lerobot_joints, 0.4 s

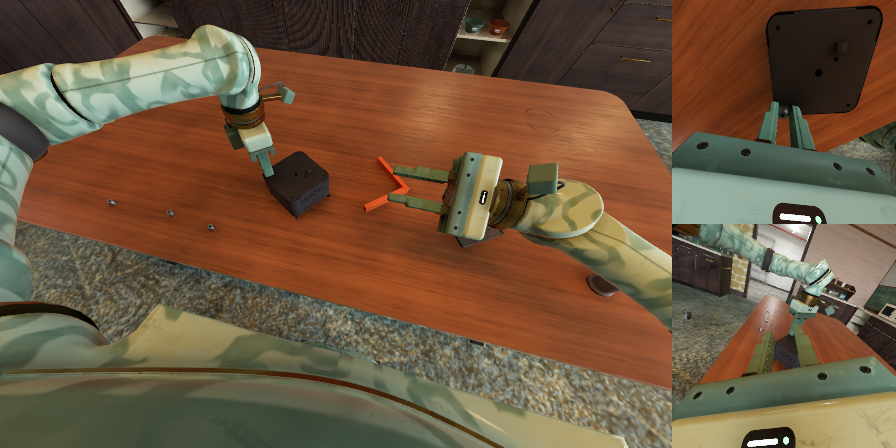R joints 56 52 -59 125 -51 33 -113, 411 -22 222, 1 100 -1, 85 0 53, 28. L joints 92 54 -81 110 120 -112 42, 496 258 104, 0 0 -100, -76 -65 0, 17. Torso joints 224. Base. Head 14 60. Camera 182 16 480, 48 12 -87, 24 -97 0
{"right_j1.pos": 56.0, "right_j2.pos": 52.4, "right_j3.pos": -58.7, "right_j4.pos": 125.0, "right_j5.pos": -51.2, "right_j6.pos": 32.6, "right_j7.pos": -112.6, "right_grip.pos": 26, "left_j1.pos": 91.9, "left_j2.pos": 54.0, "left_j3.pos": -80.9, "left_j4.pos": 109.5, "left_j5.pos": 120.4, "left_j6.pos": -112.3, "left_j7.pos": 42.0, "left_grip.pos": 15, "t1.pos": 224.0, "forward.pos": 0.0, "left.pos": 0.0, "turn_left.pos": 0.0, "pan.pos": 14.0, "tilt.pos": 60.3}

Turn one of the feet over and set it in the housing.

{"right_j1.pos": 56.0, "right_j2.pos": 52.4, "right_j3.pos": -58.7, "right_j4.pos": 125.0, "right_j5.pos": -51.2, "right_j6.pos": 32.6, "right_j7.pos": -112.6, "right_grip.pos": 26, "left_j1.pos": 90.5, "left_j2.pos": 53.8, "left_j3.pos": -80.9, "left_j4.pos": 109.4, "left_j5.pos": 118.6, "left_j6.pos": -111.1, "left_j7.pos": 41.4, "left_grip.pos": 12, "t1.pos": 224.1, "forward.pos": 0.0, "left.pos": 0.1, "turn_left.pos": 0.0, "pan.pos": 14.0, "tilt.pos": 60.3}
